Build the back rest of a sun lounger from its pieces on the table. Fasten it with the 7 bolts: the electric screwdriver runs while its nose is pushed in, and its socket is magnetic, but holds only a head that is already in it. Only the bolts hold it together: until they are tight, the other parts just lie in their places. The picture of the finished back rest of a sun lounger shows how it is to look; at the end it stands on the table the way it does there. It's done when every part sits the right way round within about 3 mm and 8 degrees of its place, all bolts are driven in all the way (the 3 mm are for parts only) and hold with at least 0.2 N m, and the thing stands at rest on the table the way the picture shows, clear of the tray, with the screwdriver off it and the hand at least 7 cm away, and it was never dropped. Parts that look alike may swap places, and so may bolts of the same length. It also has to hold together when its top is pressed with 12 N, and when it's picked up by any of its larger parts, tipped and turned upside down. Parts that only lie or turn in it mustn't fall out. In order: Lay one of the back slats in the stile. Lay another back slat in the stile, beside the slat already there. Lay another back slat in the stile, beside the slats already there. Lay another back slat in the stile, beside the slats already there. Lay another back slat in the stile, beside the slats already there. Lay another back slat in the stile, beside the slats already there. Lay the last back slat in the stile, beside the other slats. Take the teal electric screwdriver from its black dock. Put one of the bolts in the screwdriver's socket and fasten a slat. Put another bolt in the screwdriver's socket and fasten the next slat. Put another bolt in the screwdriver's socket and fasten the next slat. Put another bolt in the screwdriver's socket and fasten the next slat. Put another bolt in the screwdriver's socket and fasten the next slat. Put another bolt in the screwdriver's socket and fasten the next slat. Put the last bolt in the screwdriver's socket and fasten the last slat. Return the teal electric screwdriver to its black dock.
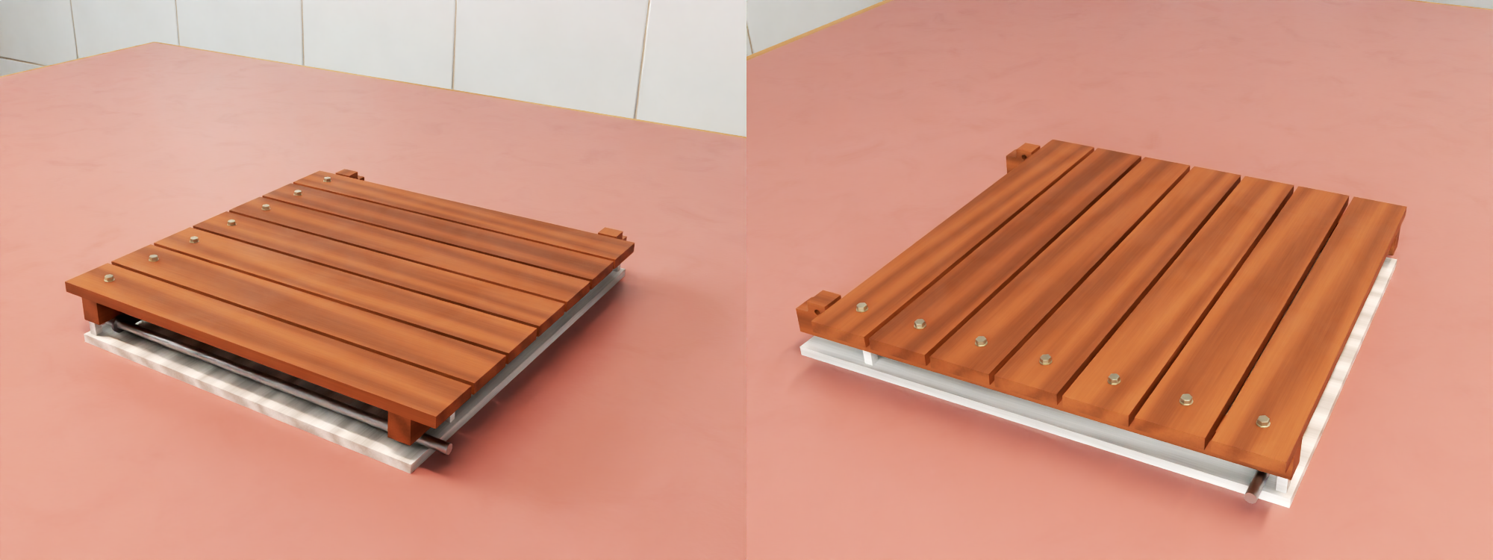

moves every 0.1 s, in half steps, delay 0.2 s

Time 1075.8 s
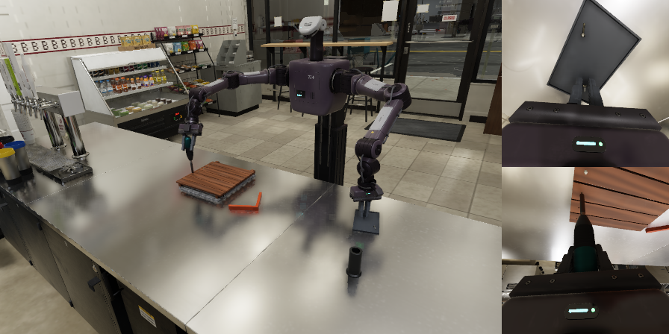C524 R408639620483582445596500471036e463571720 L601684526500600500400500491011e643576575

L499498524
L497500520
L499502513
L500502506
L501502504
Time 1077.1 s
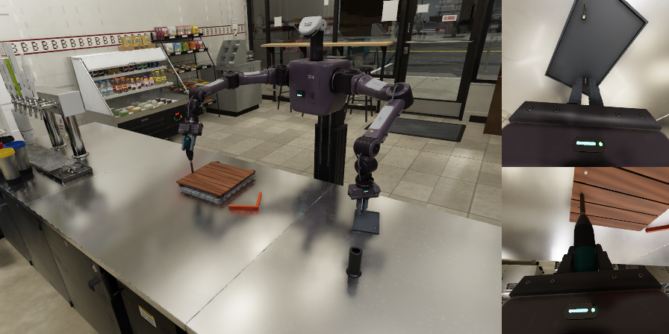C524 R408639621483582445596500471036e463572720 L601685531500600500400500491011e645576576

hold
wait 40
L501498504
R503498503 L503492503
R503500503 L501484504
R501502504 L494474507500502500500
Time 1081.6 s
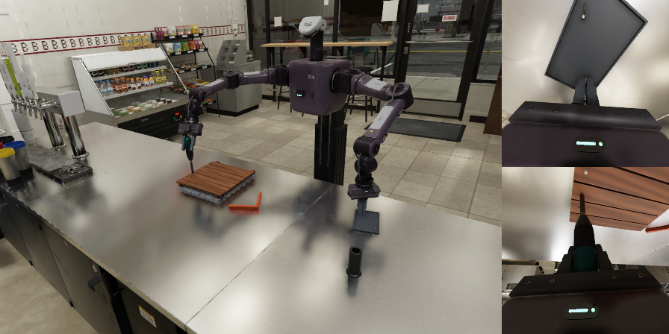C524 R408640620483582445596500471036e463572720 L601684531500600500400500491002e645575577

R501504502 L485470512501506502500
R501506502 L470472522500512506500
R503508501 L455476533501518508500
R501510504 L436482546502524512500
R501510504 L420488554503530514500
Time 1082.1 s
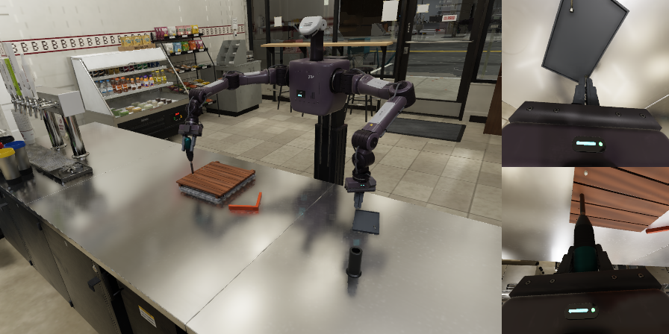C524 R408641620483582446596500471036e463572719 L594678535496600500400496500002e648574578

R501510504 L415492558501534514500e481496490
L414494559500534517500
R501508502 L414494559500534517500
L414494559498534518500
L414494559496532519500
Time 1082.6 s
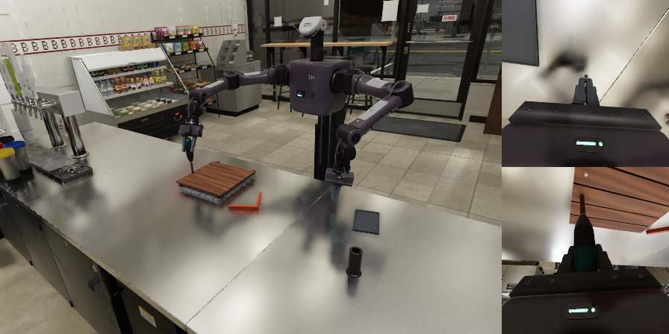C524 R408641620483582446596500471036e463573719 L569676553481598505408481534002e644574576

L414494561496532519500e465500488
R501508502 L415494558496532519500
R501510502 L415496558495532519500
L415496558493532520500
L414492559493532520500e452504486
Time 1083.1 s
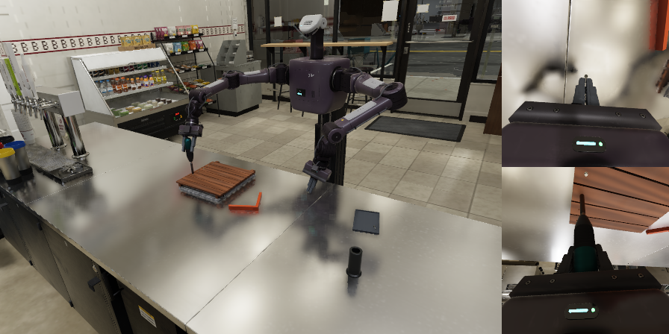C524 R408641620484582446596500471036e464572718 L548675568468594509425469558002e635575573

L414492559492532518500
R501510504 L413490557490532519500
L414490559489530521500
L417492558489528521500
L417492558488528520500
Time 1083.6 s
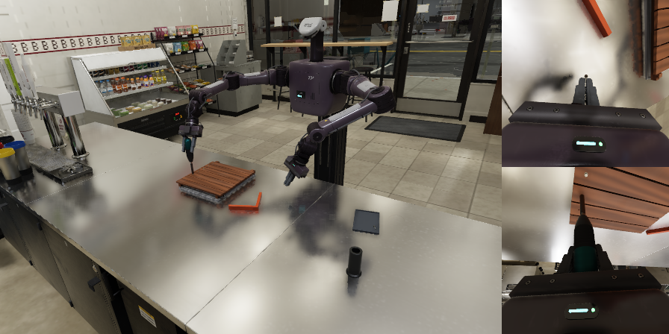C524 R408642621484582446596500471036e463573719 L523673584455588513453464580002e622577570

L415492558486530520500
R503510501 L416492560486530520500e433510504
L415492558487528522500
R503510501 L417494558485526523500
L419494557483526522500
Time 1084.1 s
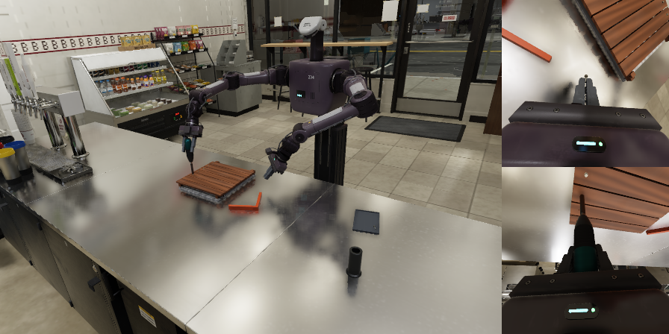C524 R408642621483582446596500471036e464572719 L499671601442580518485468594002e605581571

L417494556483524522500e428514519
L417494556483524522500
R503510501 L419492557481524522500
L421494556481522522500
L427498550483520522500
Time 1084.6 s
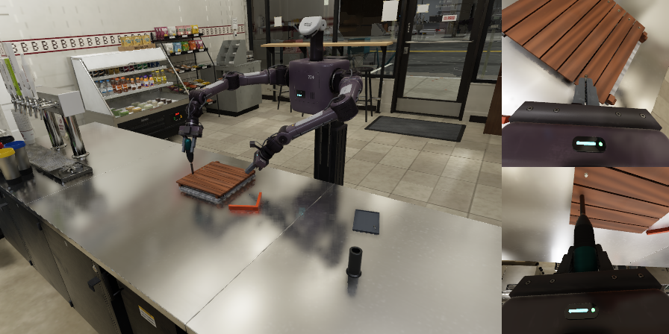C524 R408642621484582446596500471036e464573719 L476670617431570520513485598002e586585577

R503510501 L439502543486518518500
L456506530488512513500
L473512519492506507500
R503508501498500501500 L488514509497504503500
L498512501
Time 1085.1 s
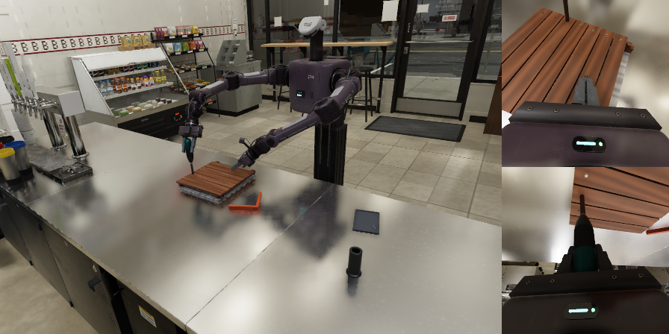C524 R408642621484582446596500471036e463573719 L461671628425562522528500596002e574590585

L502510499501500502500
L502506499
L502504499
hold
hold
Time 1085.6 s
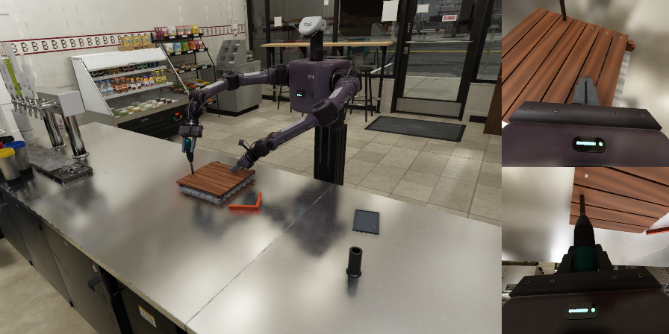C524 R408642621484582445596500471036e463573719 L460674628424561523529500596002e573592586

hold
hold
hold
hold
hold
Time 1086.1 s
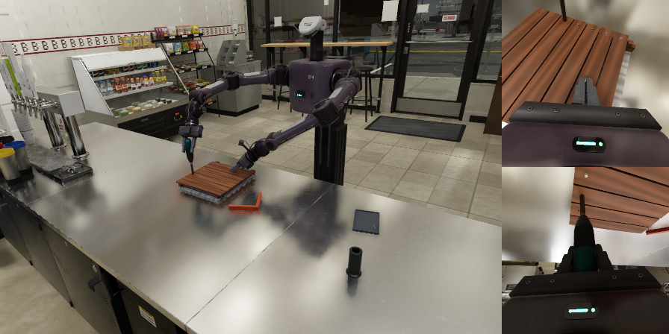C524 R408642621484582445596500471036e464573719 L460674628424561523529500596002e573592586

hold
hold
hold
hold
hold
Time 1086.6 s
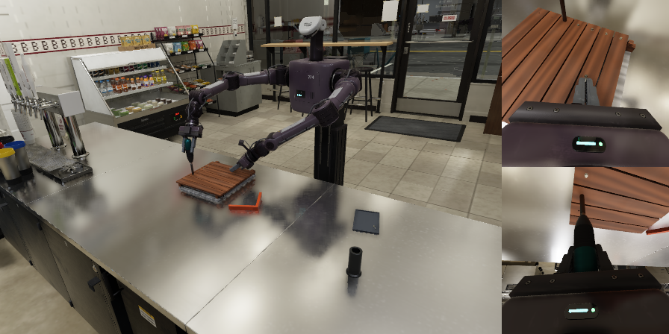C524 R408642621484582445596500471036e464573719 L460674628424561523529500596002e573592586

hold
hold
hold
hold
hold
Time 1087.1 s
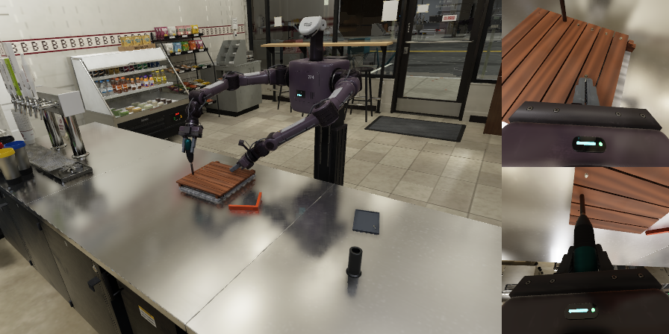C524 R408642621484582445596500472036e463573719 L460674628424561523529500596002e573592586

hold
hold
hold
hold
hold
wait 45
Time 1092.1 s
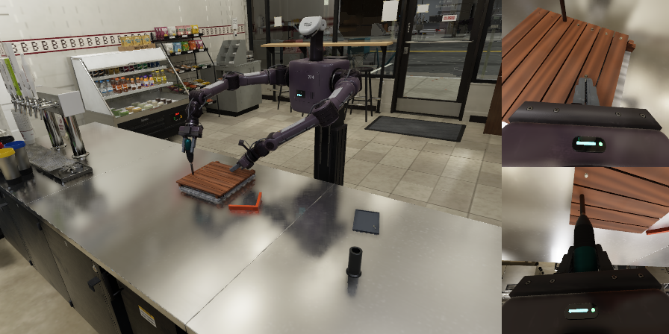C524 R408642621484582445596500471036e463573719 L460674628424561523529500596002e573592586

hold
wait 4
R503504501
R503502501
R503494501
R503484501
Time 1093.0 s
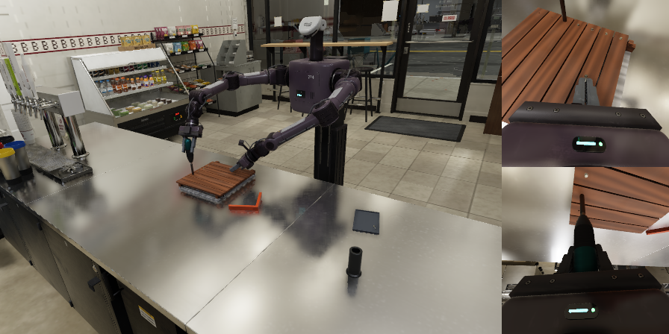C524 R408642621484582445596500471036e463573719 L460674628424561523529500596002e573592586

R503466501
R503442501
R513436501500500500500
R525438497
R544448492 L506498500
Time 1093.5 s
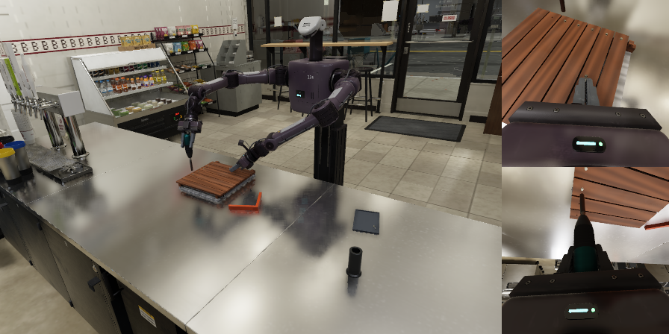C524 R408632621484582445596500471036e463569721 L460674628424561523529500596002e573592586

R564462488 L506492500
R583476483e501490508 L507482497
R597484480 L512472493501500504500e508484488
R603490477 L528468485502500512500
R603492477 L543468477505500519500
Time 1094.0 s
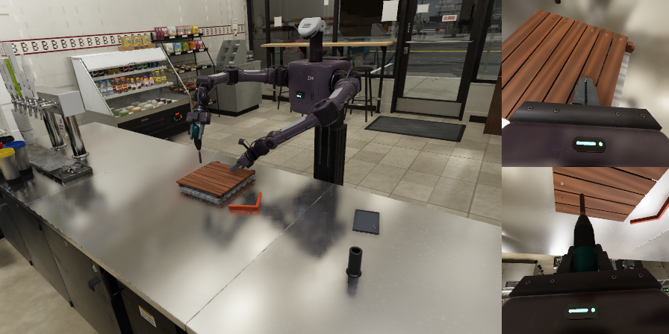C524 R426624616484582445596500471036e463565725 L461671627424561523529500596002e575590584

R603496479 L560480466508500525500
R604490475 L573486455510500532500
R605494477 L582492451512500536500
R603494477 L586492450510500537500
R601494478 L579492454509502535500
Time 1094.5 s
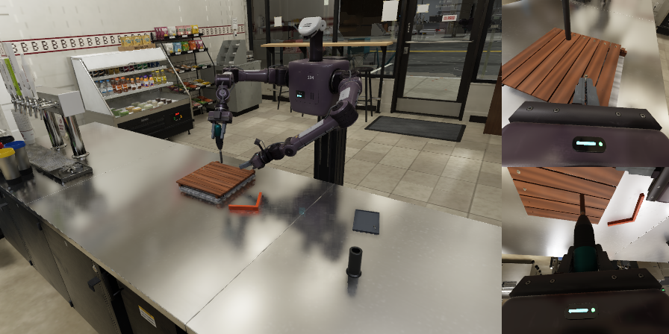C524 R455622609484582445596499471036e463566722 L477665617411538526528500596002e596593576

R603494477e508492448 L568494461508502531500
R601494478 L551496472507500523500
R596496482 L534498483504500516500
R584500485 L518500491503500507500
R566502487
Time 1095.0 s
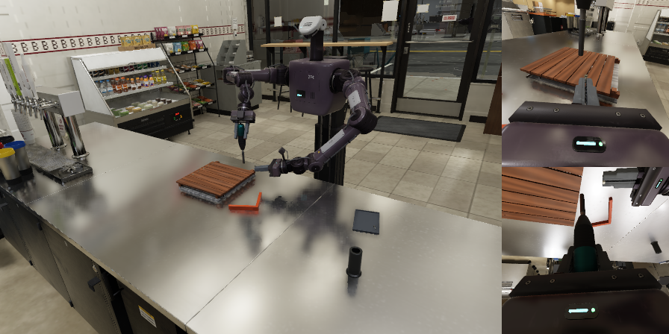C524 R482622602484582445596499471036e465564709 L493664607405513529529500596002e611599576

R542504492e511494468
R523504498
R510500503 L501498504498500501500
hold
hold
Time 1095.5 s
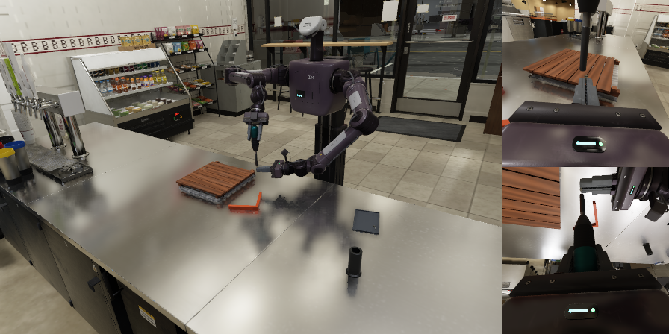C524 R493623600484582445596499471036e468564702 L494664606405512529529500596002e611600576

hold
hold
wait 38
R503502507
R505506513
R503508514
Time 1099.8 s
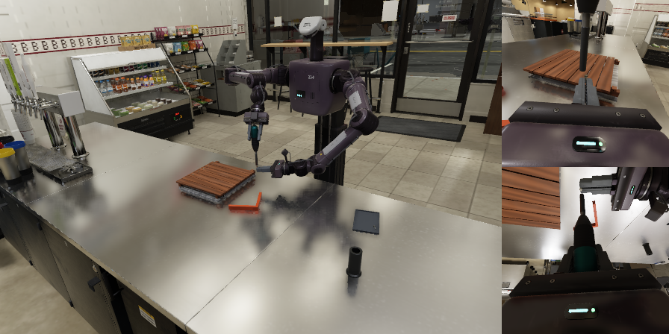C524 R493624600484582445596499471036e467564703 L494664606405512529529500596002e611600576

R501508508 L501496502
R500506506
R500504506 L501498502
hold
R500500506
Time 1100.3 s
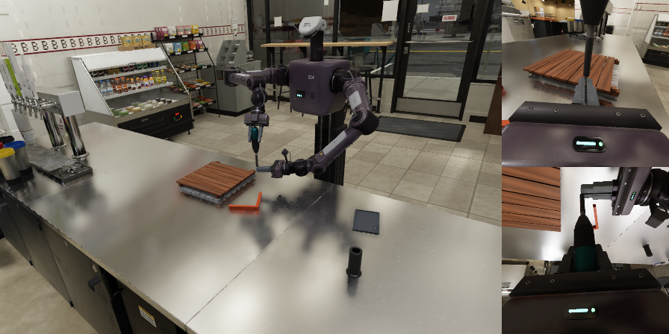C524 R493626602484582444596499471036e467565704 L494664606405513529529500596002e611600576

R498500505
R496500501
R499500498
R503500497
R506500500 L501494502501500502500
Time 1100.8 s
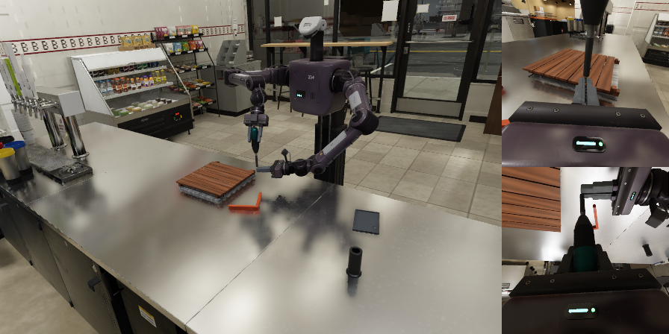C524 R493626601485582445596498471036e467566704 L494664606405513529529500596002e611600576

R508500505
R505500509
R502500510
R500500506
R501502502
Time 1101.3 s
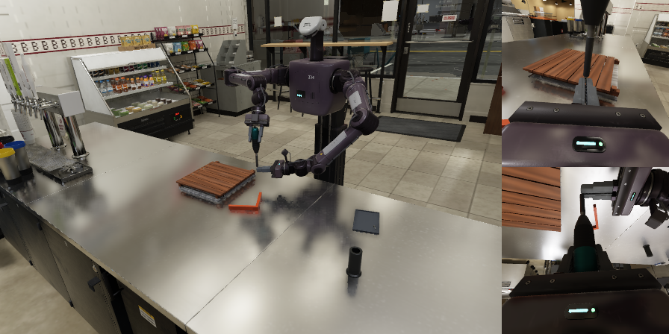C524 R493626602484581444596499471036e467566704 L494664607405513529529500596002e611600576

R500502500
hold
hold
hold
hold
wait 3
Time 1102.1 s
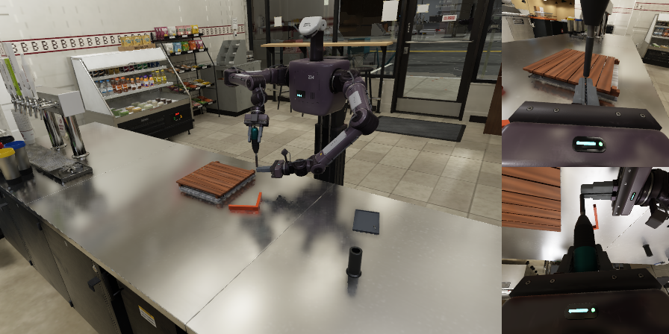C524 R493626602484582445596499471036e467566704 L494664606405513529529500596002e611600576

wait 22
R503502503
R503506503
R503508503
R503510503
R503510503
R503512503
hold
hold
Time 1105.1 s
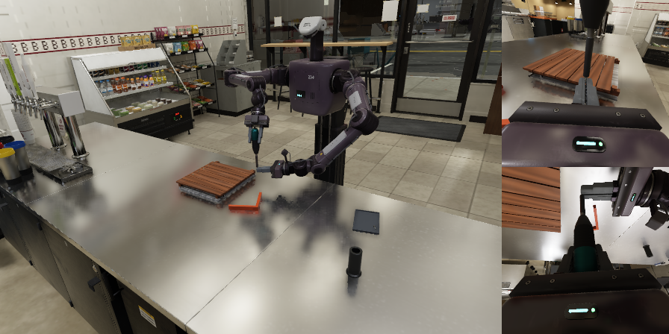C524 R493627601484582445596500471036e467566704 L494664606405513529529500596001e611600576

R503504503
R503502503
R503500503
R501498504
hold
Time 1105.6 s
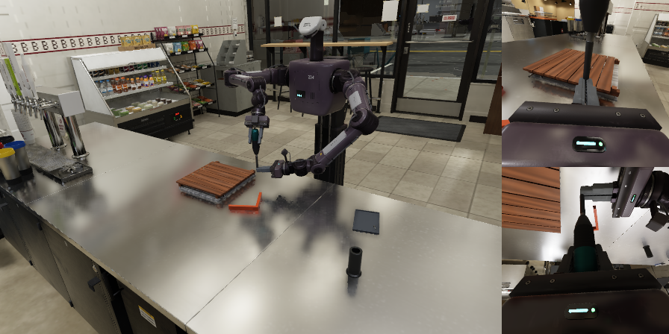C524 R493628601484582445596500471036e467566704 L494664606405513529529500596002e611600576

hold
R503502503
hold
hold
hold
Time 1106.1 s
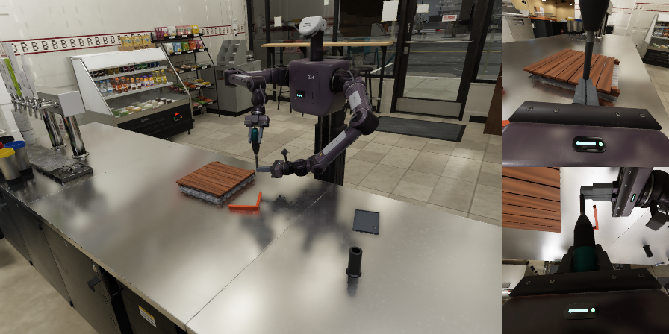C524 R493627601484582445596500471036e467566704 L494664606405513529529500596000e611600576

hold
hold
hold
hold
hold
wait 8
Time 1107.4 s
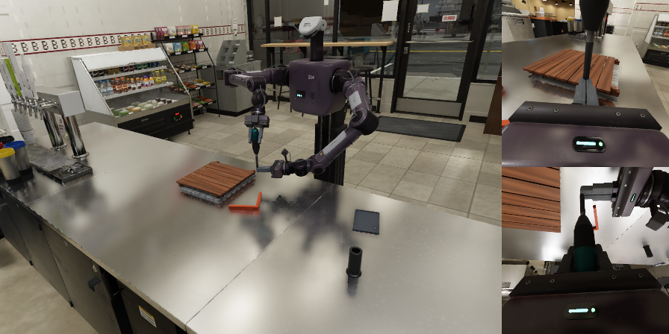C524 R493627601484582445596499471036e467566704 L494664606405513529529500596000e611600576

hold
hold
hold
hold
hold
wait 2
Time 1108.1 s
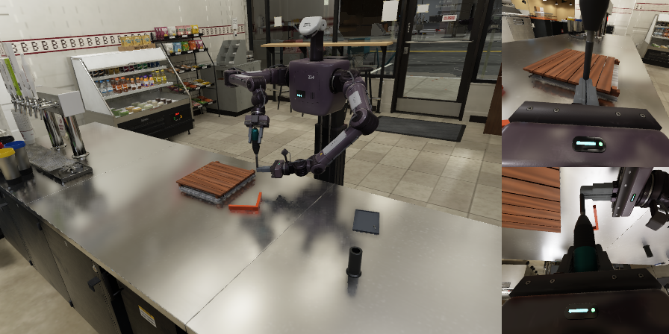C524 R493627601484582445596499471036e467566704 L494664606405513529529500596000e611600576

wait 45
L501498502501500502514
L501498502501500502508
L501496502
hold
hold
